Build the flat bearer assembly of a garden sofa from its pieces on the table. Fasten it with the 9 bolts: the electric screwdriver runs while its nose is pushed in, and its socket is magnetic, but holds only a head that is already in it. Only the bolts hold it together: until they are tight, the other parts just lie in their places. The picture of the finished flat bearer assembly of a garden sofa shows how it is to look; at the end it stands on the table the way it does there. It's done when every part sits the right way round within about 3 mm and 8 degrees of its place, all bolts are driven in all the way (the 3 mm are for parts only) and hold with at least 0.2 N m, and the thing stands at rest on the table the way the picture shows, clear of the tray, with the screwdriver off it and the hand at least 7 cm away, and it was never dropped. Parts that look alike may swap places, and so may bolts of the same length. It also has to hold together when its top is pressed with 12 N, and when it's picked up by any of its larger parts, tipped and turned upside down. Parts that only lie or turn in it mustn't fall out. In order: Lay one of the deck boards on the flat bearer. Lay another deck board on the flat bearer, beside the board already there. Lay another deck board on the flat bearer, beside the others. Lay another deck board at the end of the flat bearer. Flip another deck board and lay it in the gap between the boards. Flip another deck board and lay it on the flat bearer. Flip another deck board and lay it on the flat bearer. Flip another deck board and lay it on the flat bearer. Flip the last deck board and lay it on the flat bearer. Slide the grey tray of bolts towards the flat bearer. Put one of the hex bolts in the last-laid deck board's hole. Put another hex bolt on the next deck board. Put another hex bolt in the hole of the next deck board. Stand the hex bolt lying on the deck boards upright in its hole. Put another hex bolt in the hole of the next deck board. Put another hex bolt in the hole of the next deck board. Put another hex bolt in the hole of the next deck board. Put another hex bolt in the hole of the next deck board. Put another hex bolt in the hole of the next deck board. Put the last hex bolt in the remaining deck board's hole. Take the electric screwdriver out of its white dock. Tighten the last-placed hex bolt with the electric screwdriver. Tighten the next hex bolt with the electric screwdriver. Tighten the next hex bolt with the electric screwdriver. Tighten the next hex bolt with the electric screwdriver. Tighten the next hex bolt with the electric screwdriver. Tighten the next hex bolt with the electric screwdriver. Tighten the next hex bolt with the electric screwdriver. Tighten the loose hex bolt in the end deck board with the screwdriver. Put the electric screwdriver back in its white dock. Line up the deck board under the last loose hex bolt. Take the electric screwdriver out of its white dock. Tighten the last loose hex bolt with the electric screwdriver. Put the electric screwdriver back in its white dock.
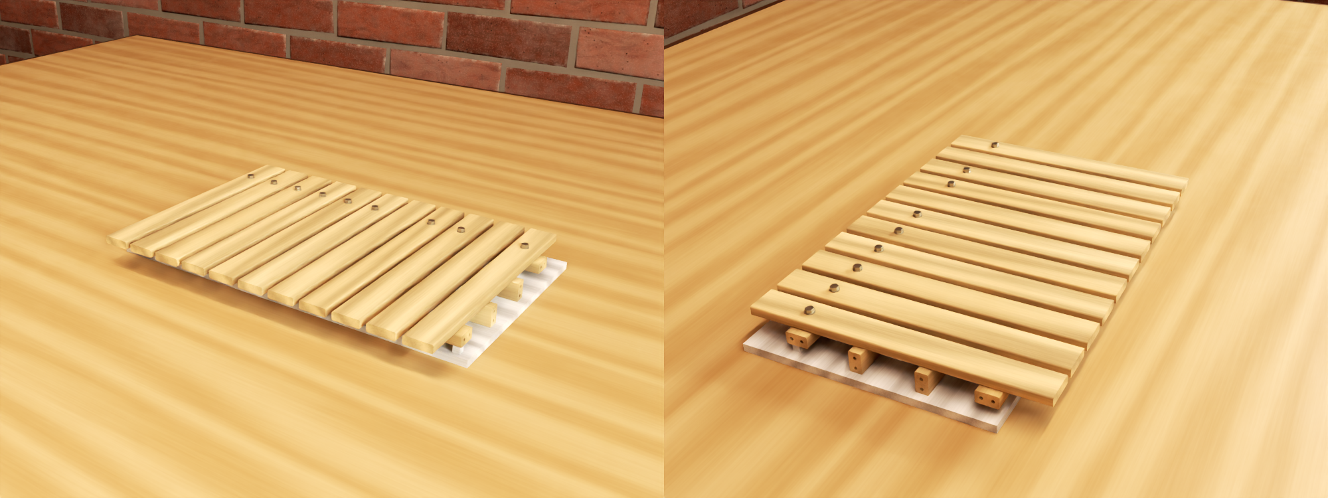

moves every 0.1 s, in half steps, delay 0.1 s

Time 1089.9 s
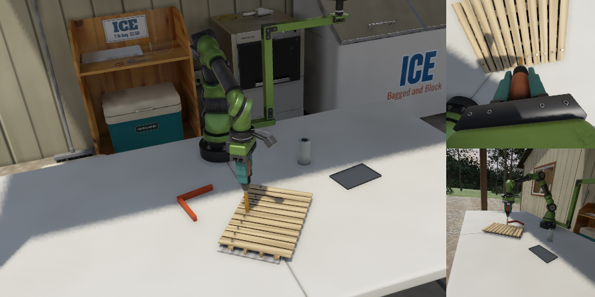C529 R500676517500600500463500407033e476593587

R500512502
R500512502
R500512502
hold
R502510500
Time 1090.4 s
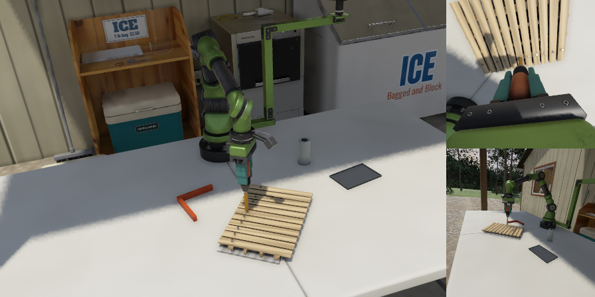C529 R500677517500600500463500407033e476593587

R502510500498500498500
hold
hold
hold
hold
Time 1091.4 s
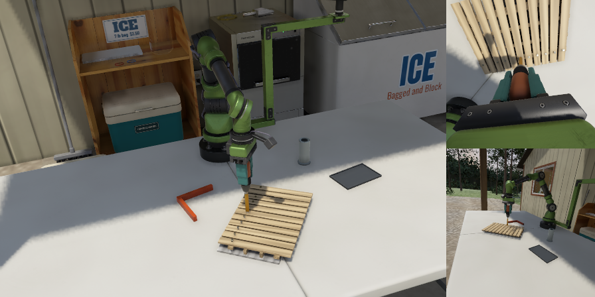C529 R501678517501600500463500407033e476594586

hold
hold
hold
hold
hold
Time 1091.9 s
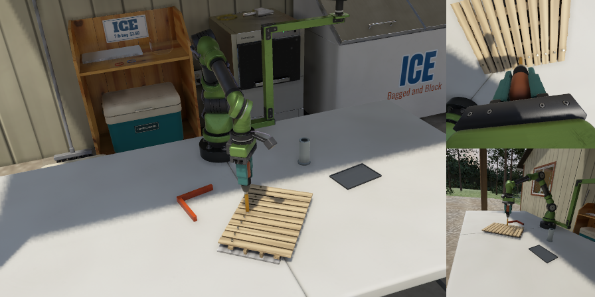C529 R501678517501600500463500407033e476594586

hold
hold
R500506500
hold
hold
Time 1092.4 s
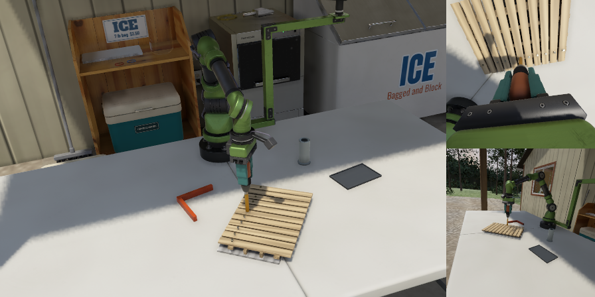C529 R501678517501600500463500407033e476594586

R500508500e492502497
hold
hold
R500508502
hold
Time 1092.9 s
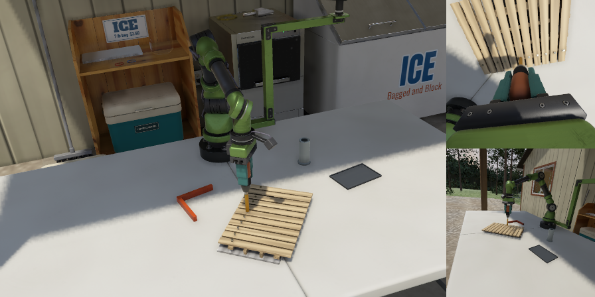C529 R501678517501600500463500407033e475594586

hold
R500508500
hold
R500508500
hold
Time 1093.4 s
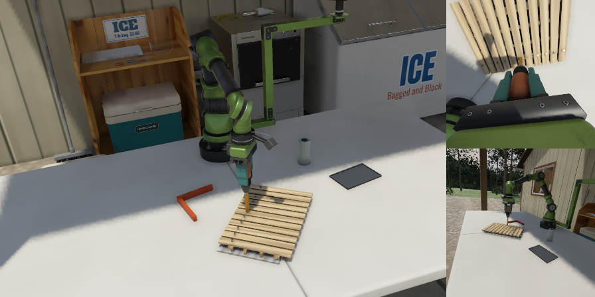C529 R501678518500600500463500407033e475594586

R500508500
hold
R500510500
hold
hold
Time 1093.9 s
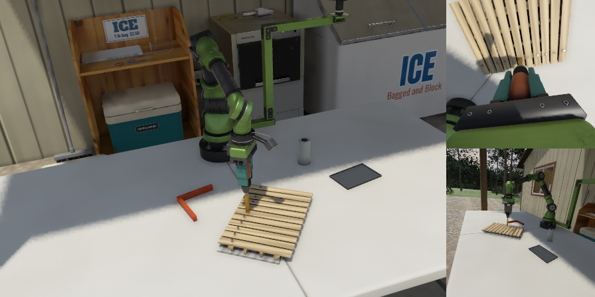C529 R501679517500600500463500407033e475594586

R500508500
hold
hold
R500510500
hold
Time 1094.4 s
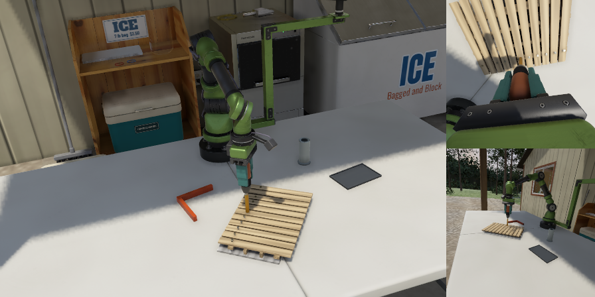C529 R501679517500600500463500407033e475594586

hold
hold
hold
R498510500
hold
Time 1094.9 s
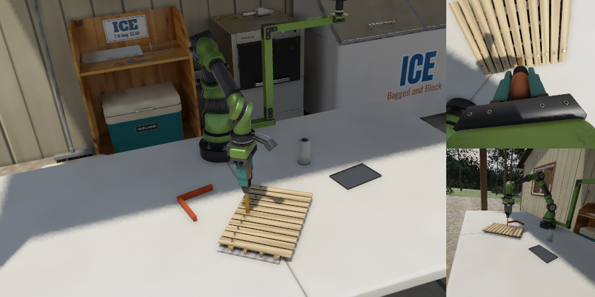C529 R501679517500600500463500407033e475594586

hold
R500510500
hold
hold
hold
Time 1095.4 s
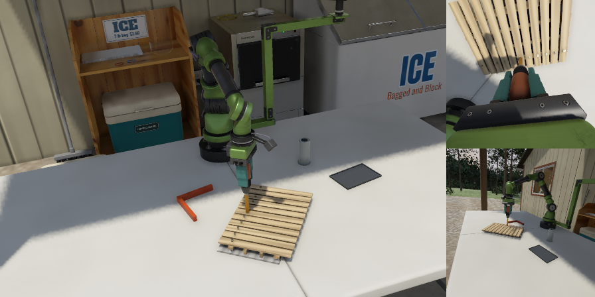C529 R500679517501600500463500407033e475594586

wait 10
R500508500
R500504500
R500500498502500500500
R499498494506500497500
R493500485515500493500
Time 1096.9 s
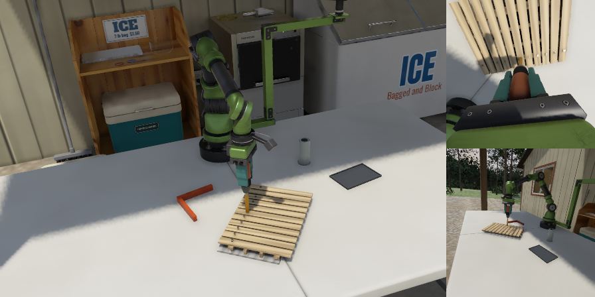C529 R500678517501600502463502407033e475595585

R490504475527500489500
R487506467534500485500
R486508462536500485500
R485510464534500485500
R485510468532500485500
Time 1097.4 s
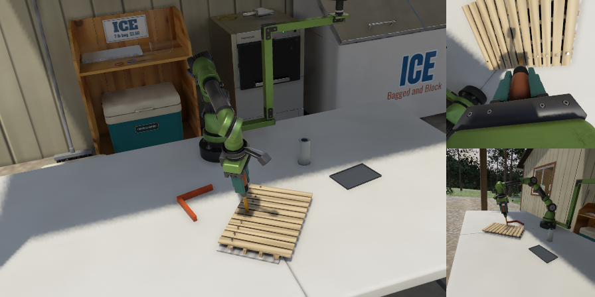C529 R498679510510596527465529411033e473609569

R492502477519500490500
R499492492
R503482506489500505500
R508476519473500511500
R511474527460500516500
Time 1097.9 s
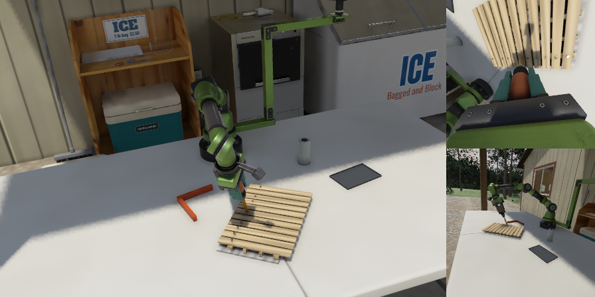C529 R496678507514592536466539414033e474613564

R513478531454502518500
R511486527458502516500
R508492519469500513500e504452563
R505494511483500508500
R502496504494500501500
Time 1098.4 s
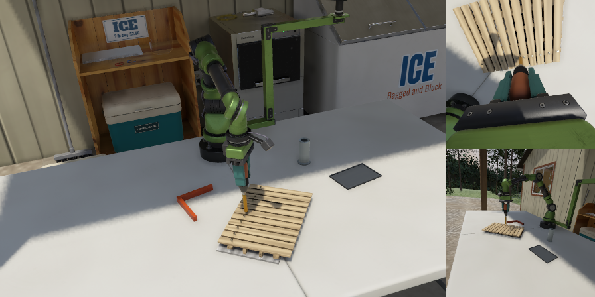C529 R499675513501600501463501407033e475595584

hold
hold
hold
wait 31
R498498498
R497500494
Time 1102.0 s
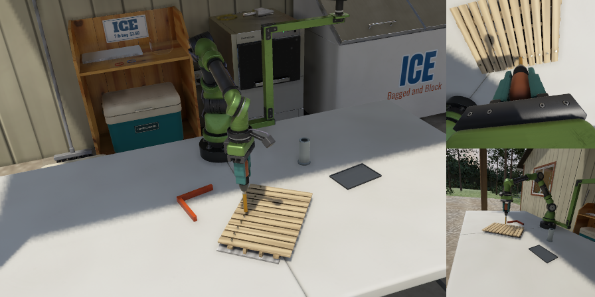C529 R499674514501600500463500407033e475595584

R495504489
R495506489
R495506491
R496508496
R498508500
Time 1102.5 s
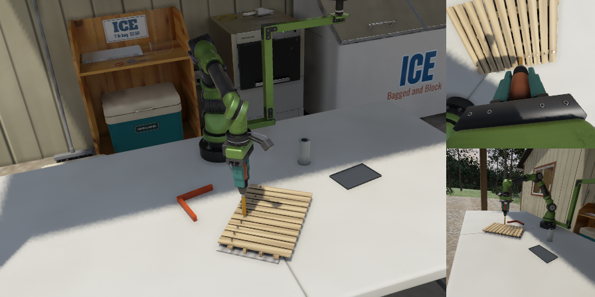C529 R498676511501600500463500407033e474596582

R500506502
R500510502
R500512500
R500512500
R500512500
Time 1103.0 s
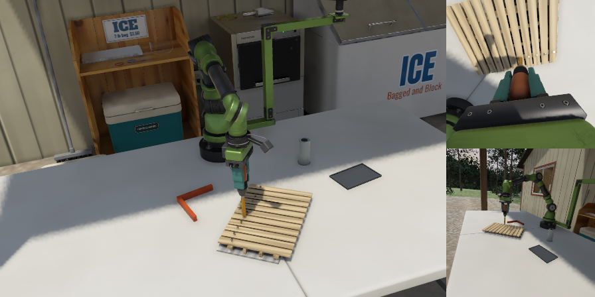C529 R498677511501600500463500407033e474596582

hold
hold
hold
hold
hold
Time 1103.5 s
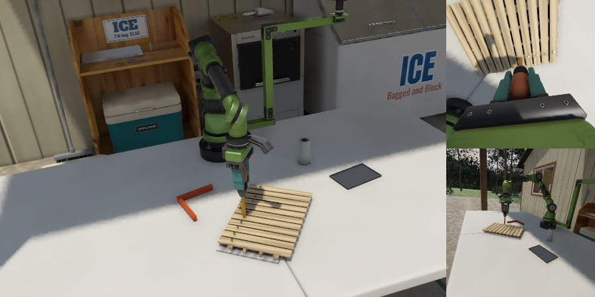C529 R498678511501600500463501407033e474597582

hold
hold
hold
hold
hold
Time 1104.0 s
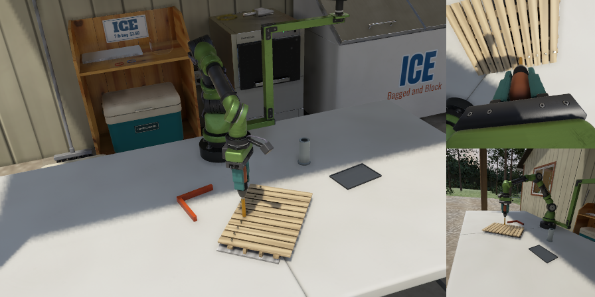C529 R498678511501600500463501407033e474597582

hold
hold
hold
hold
hold
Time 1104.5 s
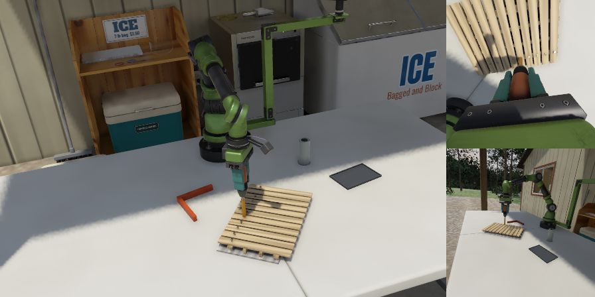C529 R498678511501600500463501407033e474597582

hold
hold
hold
hold
hold
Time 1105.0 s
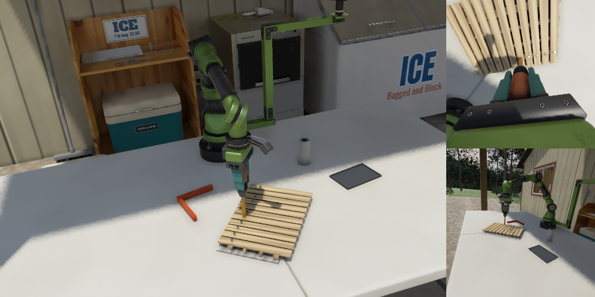C529 R498678511501600500463501407033e474597582

R500508500
hold
hold
hold
R500508500
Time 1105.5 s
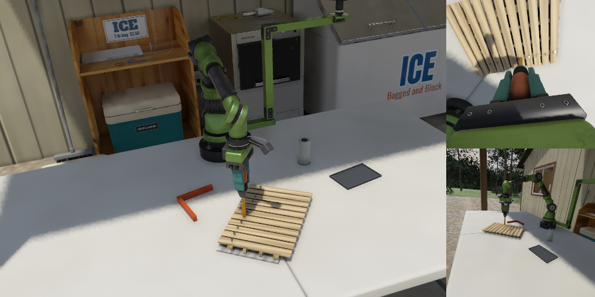C529 R498678511501600500463501407033e474597582

hold
hold
hold
R500508502
hold
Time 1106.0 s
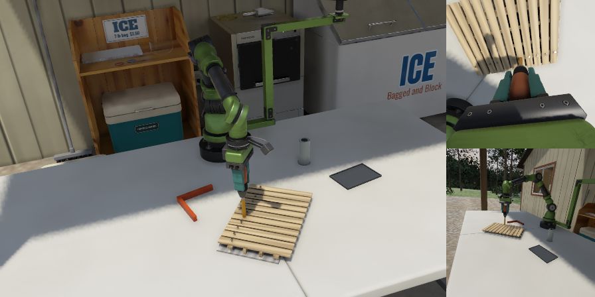C529 R498678511501600500463500407033e474597582

R500508500
hold
R500508500
R500510500
hold
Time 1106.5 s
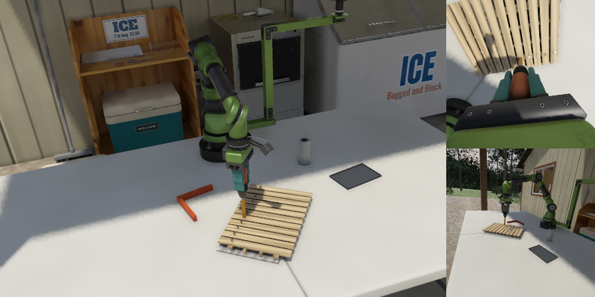C529 R498679511501600500463500407033e474597582

hold
hold
hold
hold
hold
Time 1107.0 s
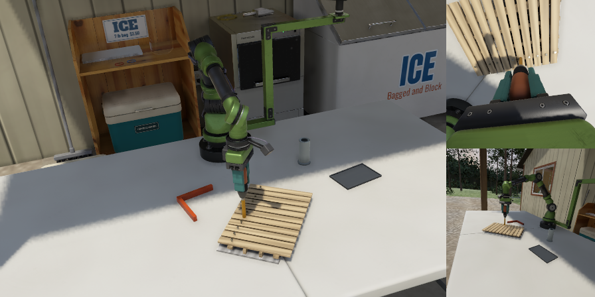C529 R498679511501600500463500407033e474597582

R500508500
hold
R502510500
hold
R502510500
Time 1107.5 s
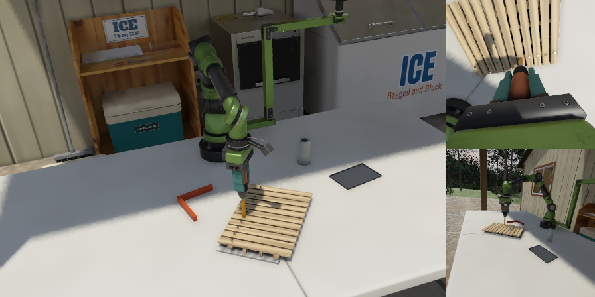C529 R498679511501600500463500407033e474597581

hold
hold
R502510500
R500510500
hold
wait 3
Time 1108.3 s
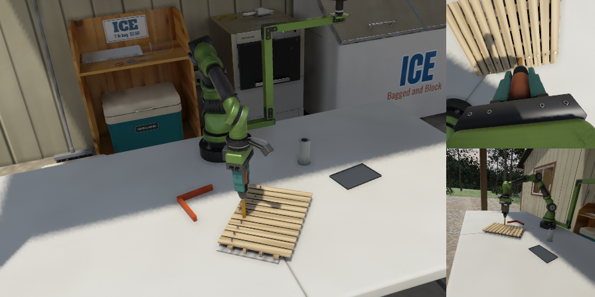C529 R498679511501600500463500407033e474597581

hold
hold
hold
hold
hold
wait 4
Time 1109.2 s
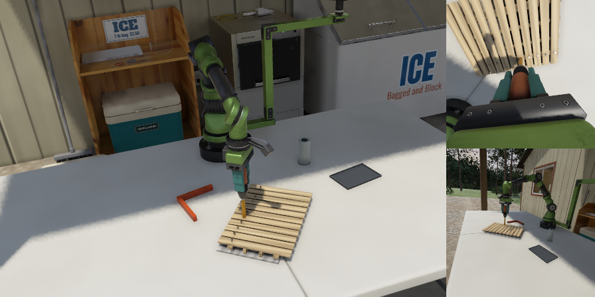C529 R498679511501600500463500407033e474597581

hold
hold
hold
hold
hold
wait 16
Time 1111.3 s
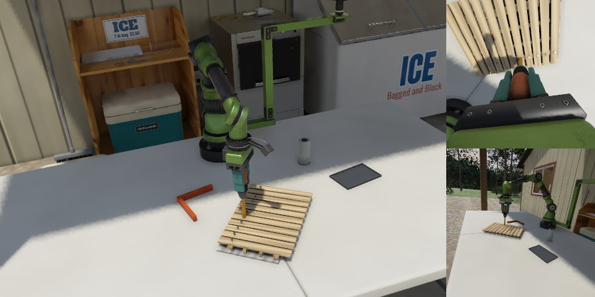C529 R498679511501600500463500407033e474597581

hold
hold
hold
hold
hold
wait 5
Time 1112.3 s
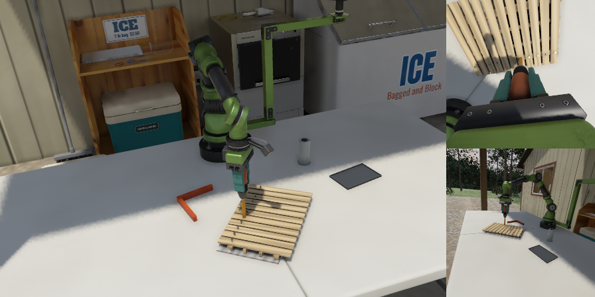C529 R498679511501600500463500407033e474597581

hold
hold
hold
hold
hold
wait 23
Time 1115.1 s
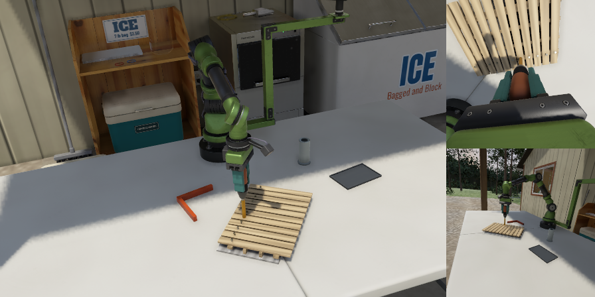C529 R498679511501600500463500407033e474597581

hold
hold
hold
hold
hold
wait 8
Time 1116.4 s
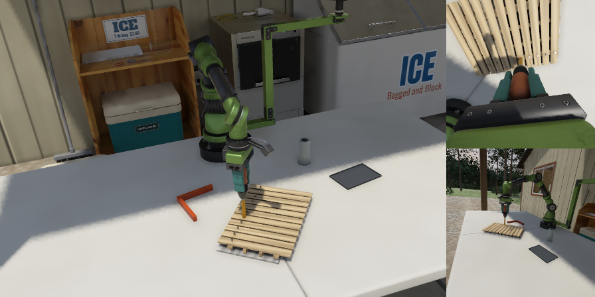C529 R498679511501600500463500407033e474597581

hold
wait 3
R500506500
R500504500
R498500496504500498500
R497498490511500495500
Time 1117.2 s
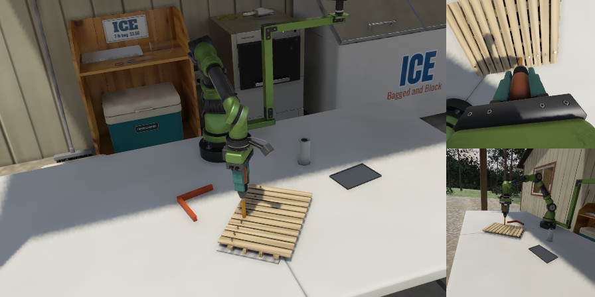C529 R498679511501600501463501407033e474597581

R492502479521500490500
R487504471531500487500
R485506464536500485500
R483508466534500485500
R487508471527500487500
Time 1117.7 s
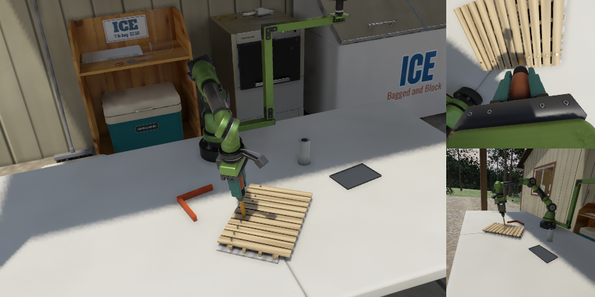C529 R495679505509597524464526410033e473611567

R488506477523500490500
R496502481517500494500
R501494490
R504488498498500500500
R503484508487500505500
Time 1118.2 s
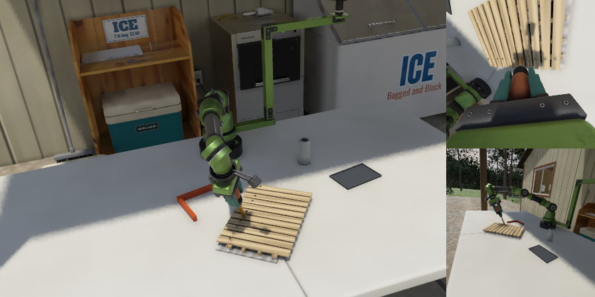C529 R493680500517589542467545417033e479634553

R507484515479500508500
R510484517475500508500
R510484521469500511500
R512482525460500516500e488402583
R512486523460502516500
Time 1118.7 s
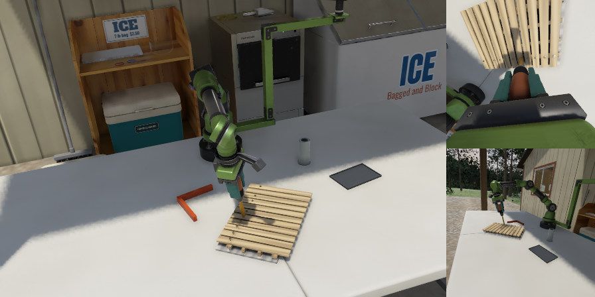C529 R495676504508598519464521409033e473606571

R508492519471500511500
R503496510483500506500
hold
hold
hold
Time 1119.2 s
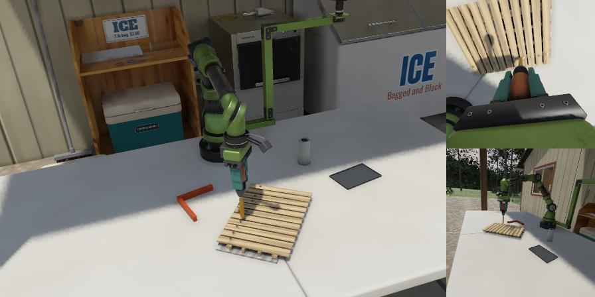C529 R496675507501600500463500407033e474598580

hold
hold
hold
hold
hold
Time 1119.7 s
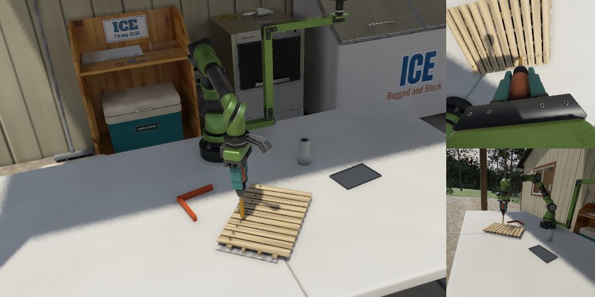C529 R496675507501600500463500407033e474598580

hold
hold
hold
hold
hold
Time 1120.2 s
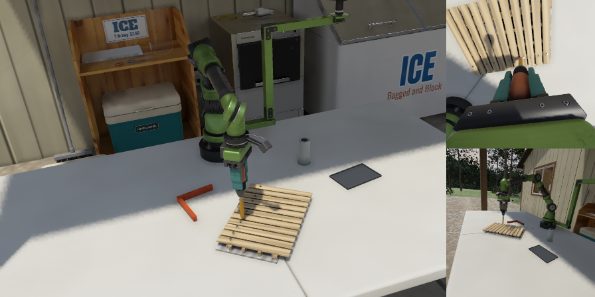C529 R496675507501600500463500407033e474598580

hold
hold
hold
hold
hold
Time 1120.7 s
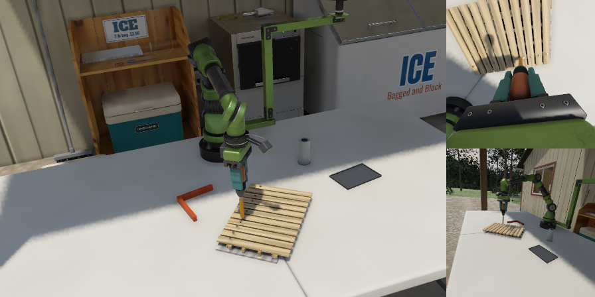C529 R496675507501600500463500407033e474598580

hold
hold
hold
hold
hold
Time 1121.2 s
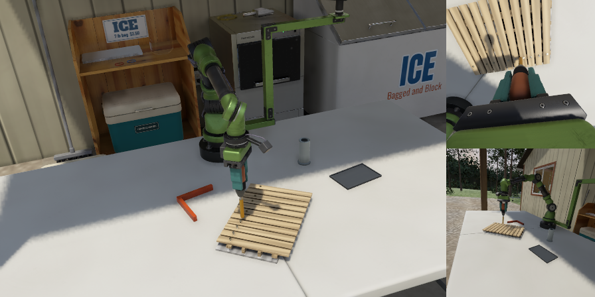C529 R496675507501600500463500407033e474598580

hold
hold
hold
hold
hold
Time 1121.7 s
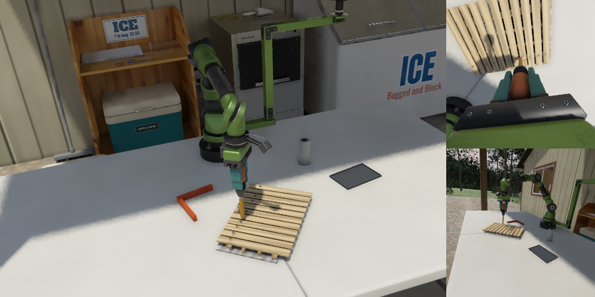C529 R496675507501600500463500407033e474598580

hold
hold
hold
hold
hold
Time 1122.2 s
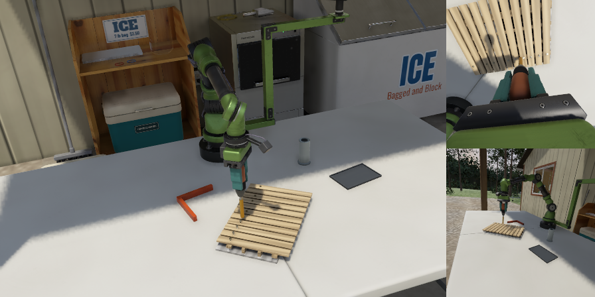C529 R496675507501600500463500407033e474598580

hold
hold
hold
hold
hold
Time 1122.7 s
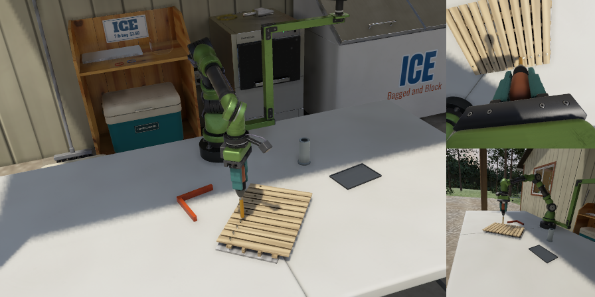C529 R496675507501600500463500407033e474598580

hold
hold
hold
hold
R498500498
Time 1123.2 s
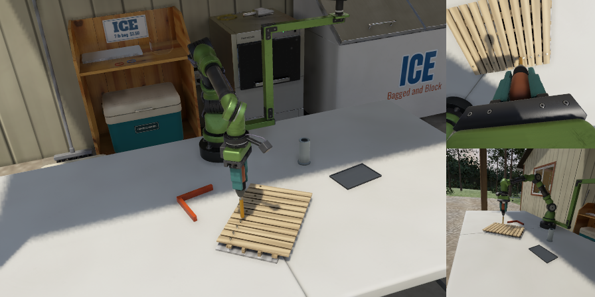C529 R496675507501600500463500407033e474598580

R495502493
R491504491498502500500
R491504491
R494506495500502500500
R496506498
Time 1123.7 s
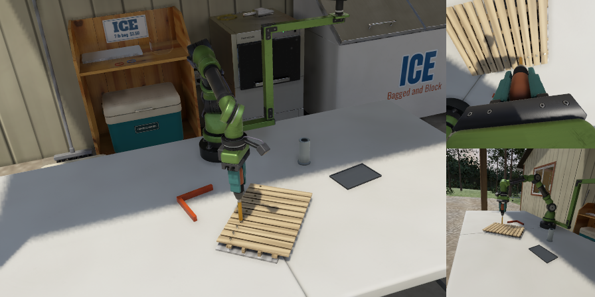C529 R495676506501600499462500407033e473599579

R498506500
R500508500
R500512500500500500500
R498512500
R498512502
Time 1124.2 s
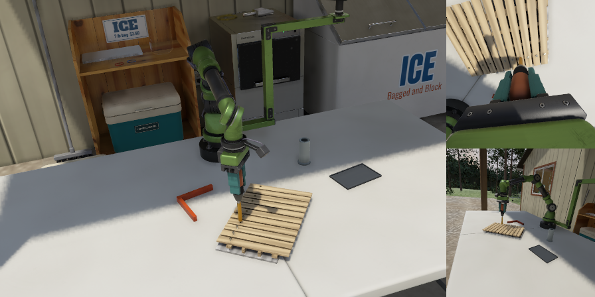C529 R494677505501600500462500408033e473600578

R502512502
hold
hold
hold
hold
